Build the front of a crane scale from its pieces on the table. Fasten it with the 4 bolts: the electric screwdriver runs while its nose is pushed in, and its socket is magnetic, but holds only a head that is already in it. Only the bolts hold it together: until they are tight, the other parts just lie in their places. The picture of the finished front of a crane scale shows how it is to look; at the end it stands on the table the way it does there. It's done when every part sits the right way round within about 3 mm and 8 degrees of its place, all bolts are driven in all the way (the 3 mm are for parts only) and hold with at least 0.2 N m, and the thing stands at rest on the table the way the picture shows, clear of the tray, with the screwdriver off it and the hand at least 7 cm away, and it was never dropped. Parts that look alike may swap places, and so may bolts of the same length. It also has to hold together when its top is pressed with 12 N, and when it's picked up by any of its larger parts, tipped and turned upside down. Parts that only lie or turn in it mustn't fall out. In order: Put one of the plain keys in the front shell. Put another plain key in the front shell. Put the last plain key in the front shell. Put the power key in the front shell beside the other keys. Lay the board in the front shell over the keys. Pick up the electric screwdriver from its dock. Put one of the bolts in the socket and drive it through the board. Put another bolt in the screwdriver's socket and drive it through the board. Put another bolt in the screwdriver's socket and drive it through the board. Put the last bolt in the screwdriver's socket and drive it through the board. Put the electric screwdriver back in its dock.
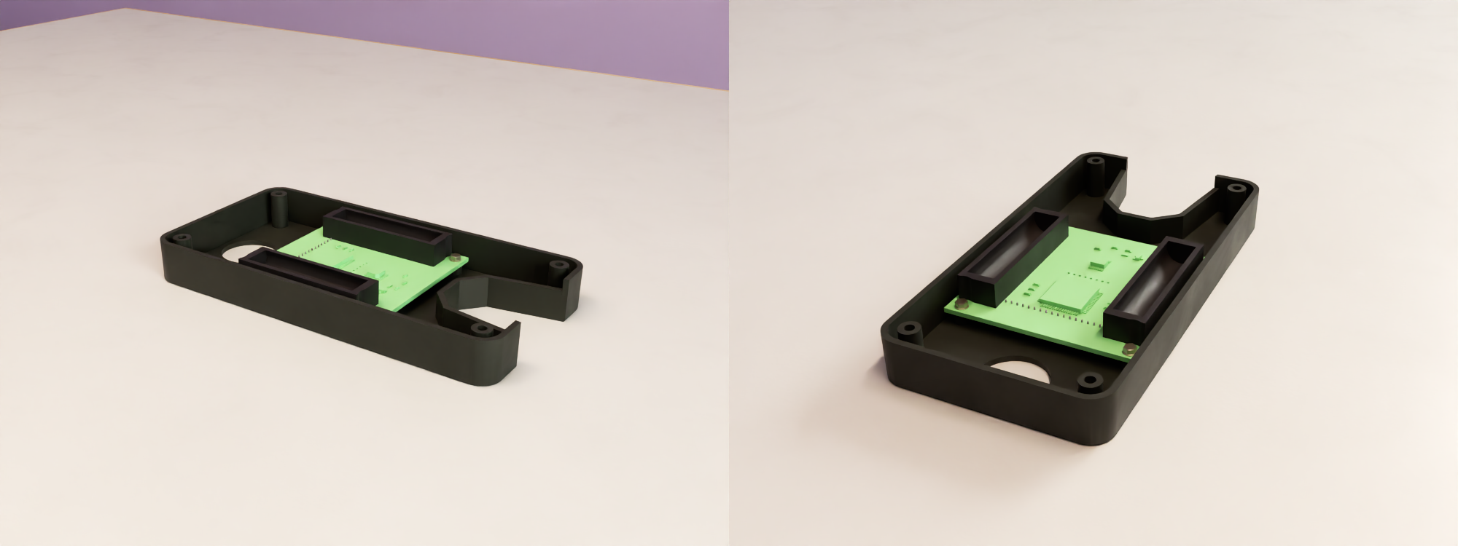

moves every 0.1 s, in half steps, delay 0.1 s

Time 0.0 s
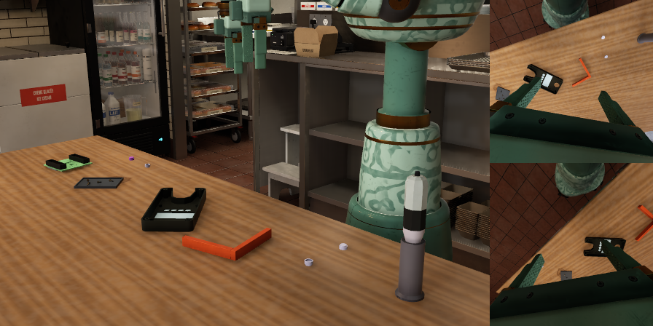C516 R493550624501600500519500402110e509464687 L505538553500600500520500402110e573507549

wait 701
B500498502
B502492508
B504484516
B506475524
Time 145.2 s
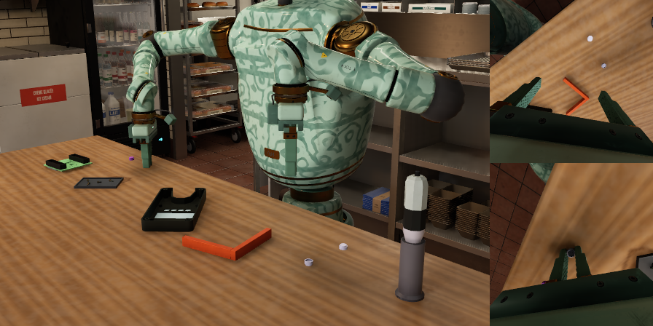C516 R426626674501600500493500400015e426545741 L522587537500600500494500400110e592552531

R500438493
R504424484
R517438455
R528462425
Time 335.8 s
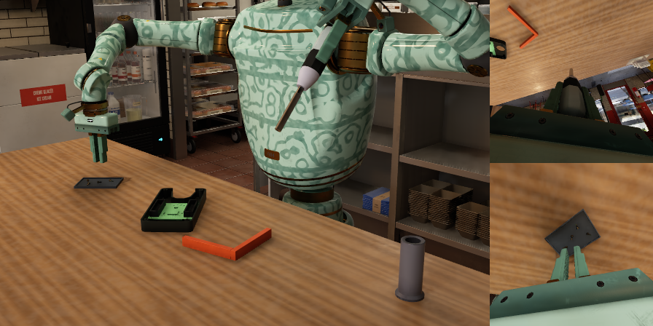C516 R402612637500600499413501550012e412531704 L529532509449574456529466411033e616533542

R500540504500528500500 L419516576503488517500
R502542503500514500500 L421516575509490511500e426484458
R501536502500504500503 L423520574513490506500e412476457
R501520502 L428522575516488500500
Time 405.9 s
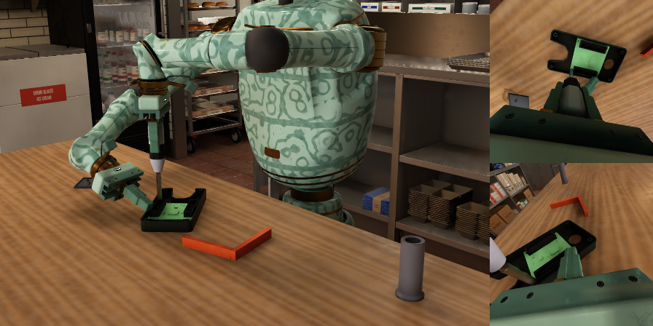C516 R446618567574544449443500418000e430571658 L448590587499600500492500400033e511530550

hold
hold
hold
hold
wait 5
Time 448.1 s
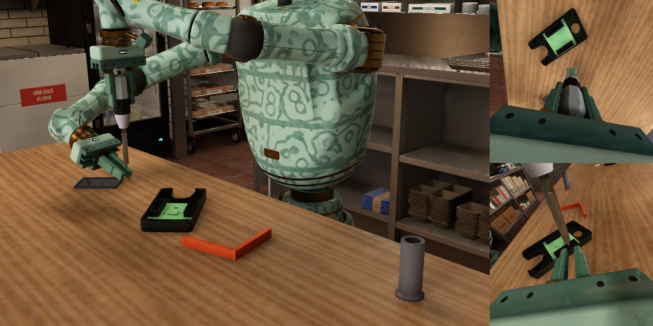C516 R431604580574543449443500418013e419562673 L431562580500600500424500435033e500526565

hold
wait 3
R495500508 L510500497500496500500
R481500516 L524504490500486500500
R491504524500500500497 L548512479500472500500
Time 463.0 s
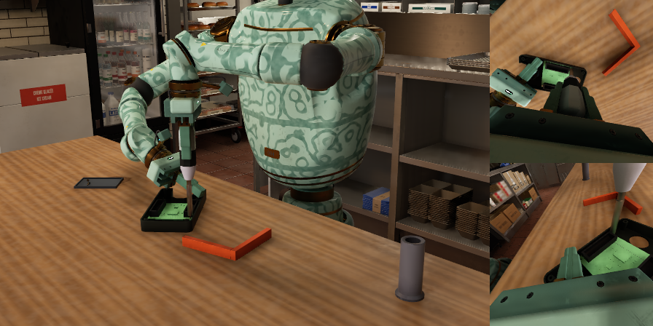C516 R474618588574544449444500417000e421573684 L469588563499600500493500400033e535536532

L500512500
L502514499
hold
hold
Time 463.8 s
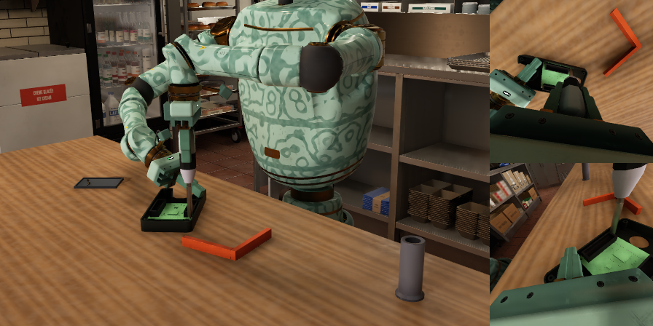C516 R474618588574544449444500417000e421573684 L468590563499600500493500400033e535537533

L502510499
hold
L502510499
hold
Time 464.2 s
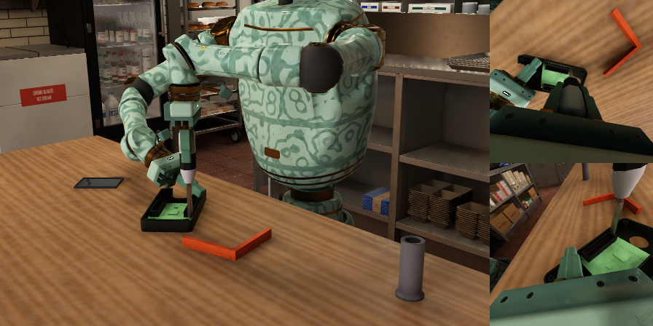C516 R474618588574544449444500417000e421573684 L468590563499600500493500400033e535538533

L502512499
hold
L502510499
hold
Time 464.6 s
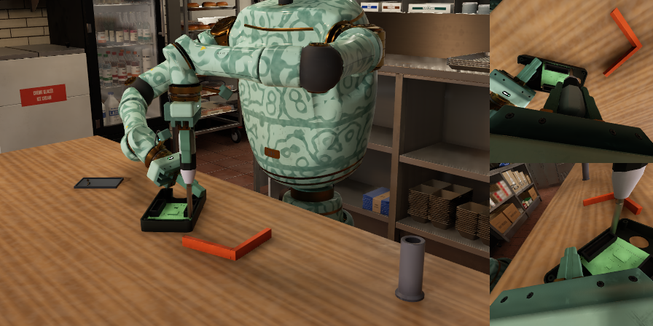C516 R474618588574544449444500417000e421573684 L469590563499600500493500400033e535538533

hold
L502510499
hold
L502512499
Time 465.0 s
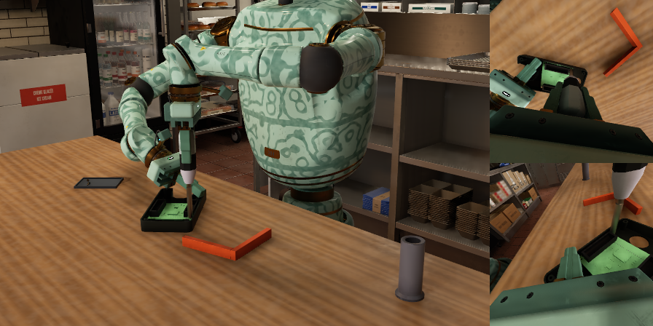C516 R474618588574544449444500417000e421573684 L469590563499600500493500400033e535538533

hold
hold
hold
hold
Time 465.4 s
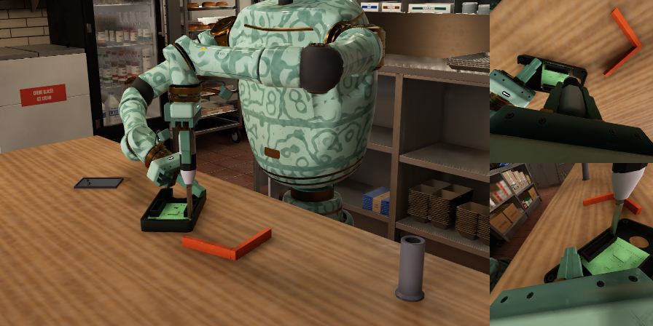C516 R474618588574544449444500417000e421573684 L469590563499600500493500400033e535538533

hold
hold
hold
hold
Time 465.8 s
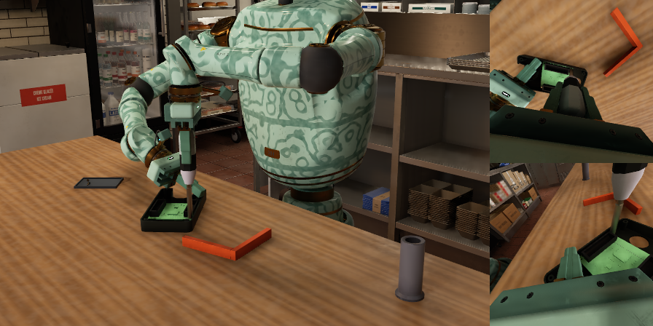C516 R474618588574544449444500417000e421573684 L469590563499600500493500400033e535538533

L502510499
hold
L502512499
hold
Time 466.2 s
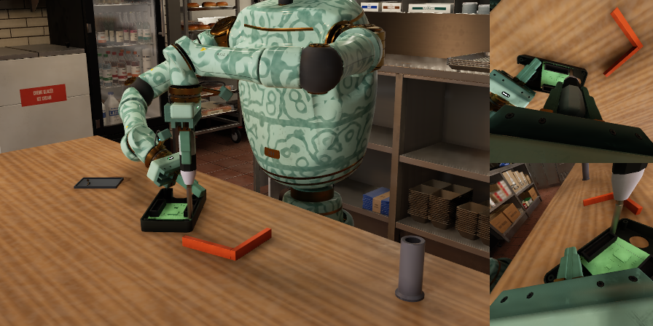C516 R474618588574544449444500417000e421573684 L469590563499600500493500400033e535538533

hold
L502510499
hold
hold
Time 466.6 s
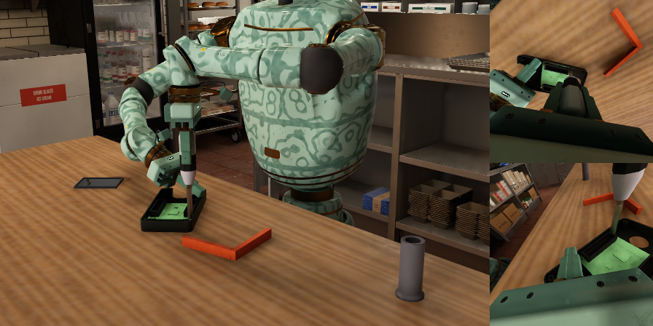C516 R474618588574544449444500417000e421573684 L469590563499600500493500400033e535538533

hold
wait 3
Le499436503
hold
hold
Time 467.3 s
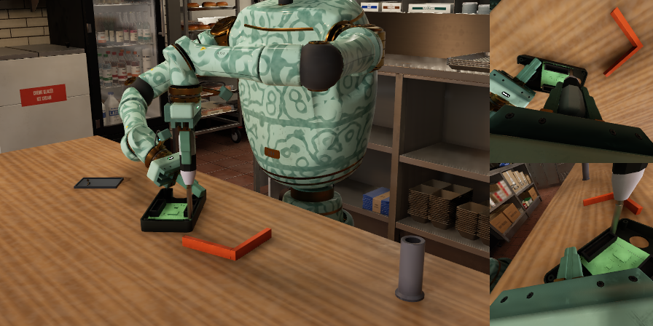C516 R474618588574544449444500417000e421573684 L469590563499600500492500400033e535533533

hold
hold
hold
hold
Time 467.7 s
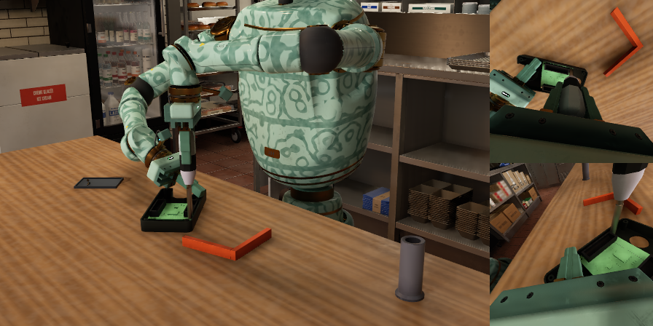C516 R474618588574544449444500417000e422573684 L468590563499600500493500400033e535529533

hold
hold
hold
hold
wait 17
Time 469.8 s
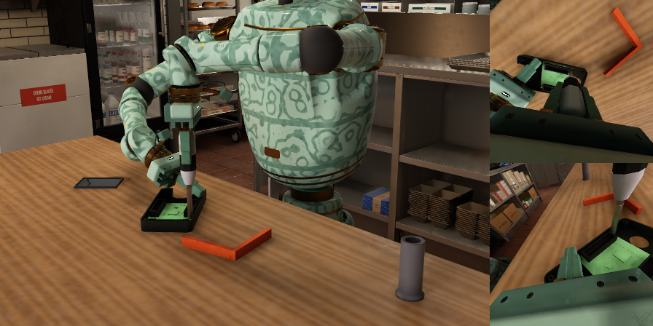C516 R474618588574544449444500417000e422573684 L468590563499600500493500400033e535529533

hold
hold
hold
hold
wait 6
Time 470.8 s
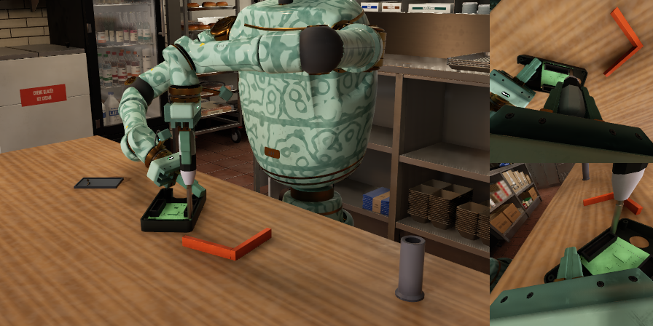C516 R474618588574544449444500417000e422573684 L468590563499600500493500400033e535529533

hold
hold
hold
hold
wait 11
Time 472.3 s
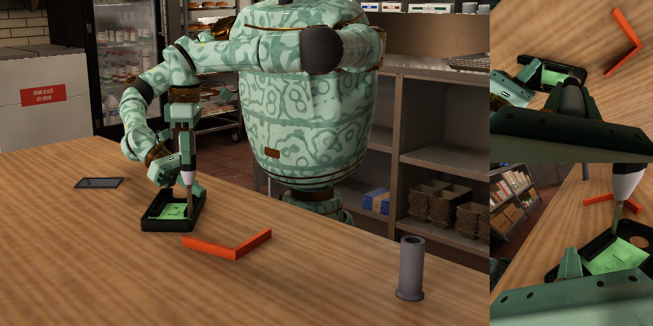C516 R474618588574544449444500417000e422573684 L468590563499600500493500400033e535529533

hold
hold
hold
hold
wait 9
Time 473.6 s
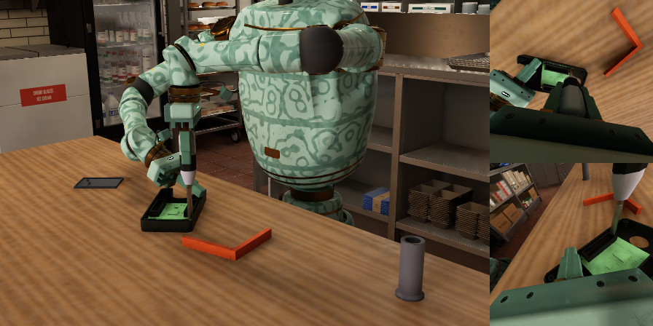C516 R474618588574544449444500417000e422573684 L468590563499600500493500400033e535529533

hold
hold
hold
L502506499
L502498499
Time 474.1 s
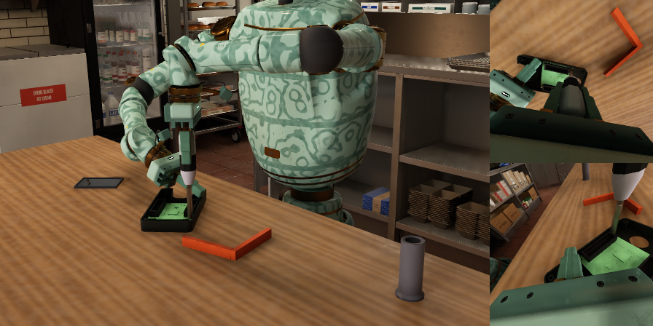C516 R474618588574544449444500417000e422573684 L468590563499600500493500400033e535529533

L502490499
L503486501
L500472500
L500456500
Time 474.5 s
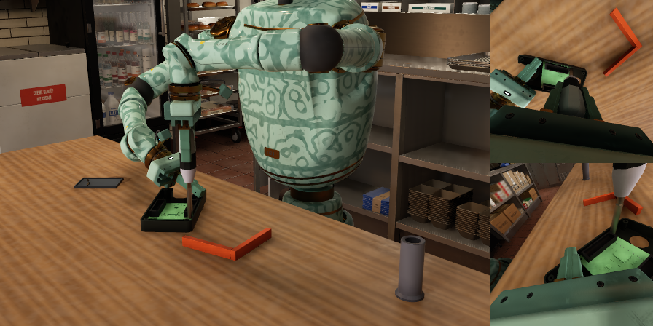C516 R474618588574544449444500417000e421573684 L469589563499600500493500400033e535528533

L500442500
R501508502 L505430497
R501498502 L506432499
R501482502 L503448501
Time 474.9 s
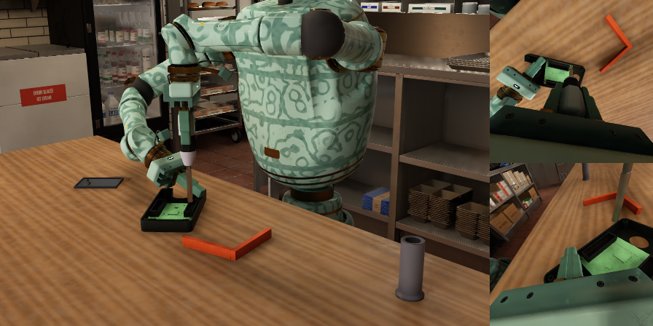C516 R474618588574544449444500417000e422573683 L469578563500600500493500400033e536521534

R486462511 L499470503
R462450527501500502500
R440456536507512508500 L501496502
R423472539516530516500
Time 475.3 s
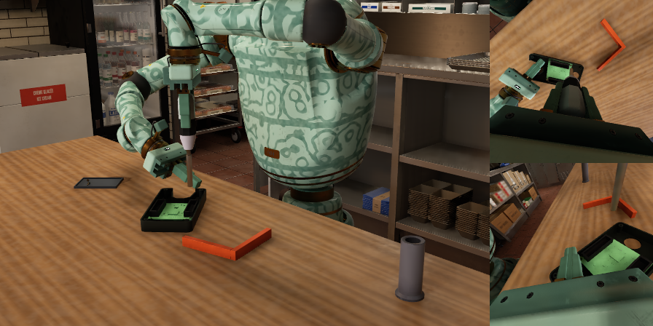C516 R470612590574545450443500418000e419568687 L469571563500600500493500400033e536517535

R422490537524542521500
R428502531528548523500
R433506528528554520500
R437506528527556514500
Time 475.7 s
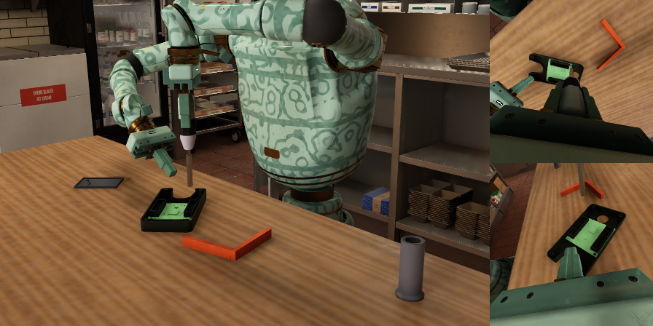C516 R454609598550563441423502436000e413553698 L469571563500600500493500400033e536517535

R444502526527558510500
R446500523527560510500
R448498522525562506500
R449500523525564504514
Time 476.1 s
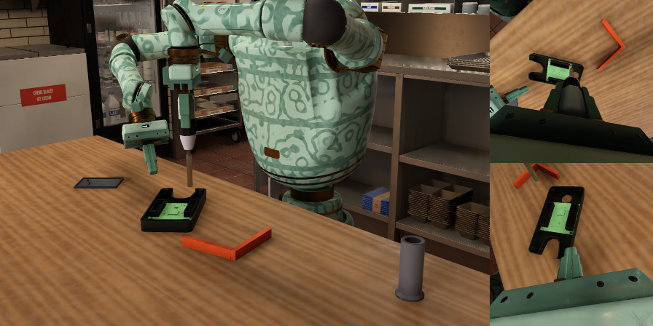C516 R442609603519578440404503474000e412544702 L469571563500600500493500400033e536517535

R453504526525562499506
R456504524524562497495
R459504524523562496500
R461504525522562494505
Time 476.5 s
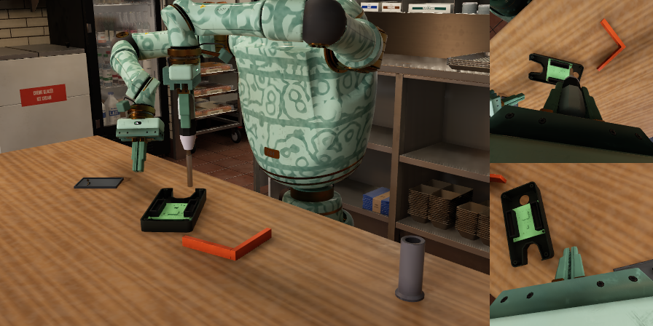C516 R432610608494587451402504519004e412542700 L469571563500600500493500400033e536517535

R464504526520562491500
R467502527519564489500e497490476
R469502526518564487500
R470500525515562486500
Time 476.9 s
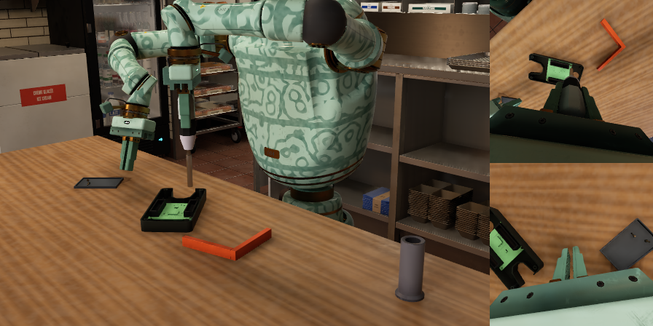C516 R424610613482594470421504561007e411541696 L469571563500600500493500400033e536517535

R475500524511562484500
R477500523510562485505
R476502521509562483500
R476502519506562483500
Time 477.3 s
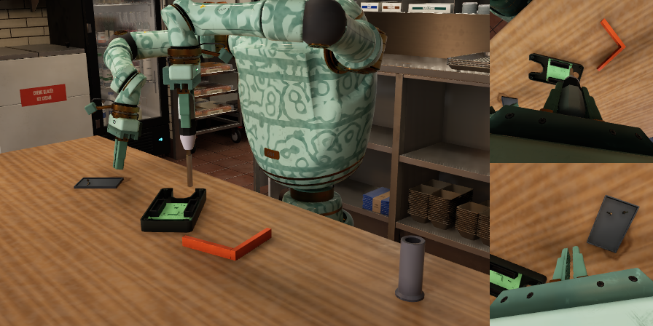C516 R417610618483598487457504590009e411541694 L469571563500600500493500400033e536517535

R477500516504562484497
R479498515501562483500
R480500514500562484500
R479502515498562485500e502508515
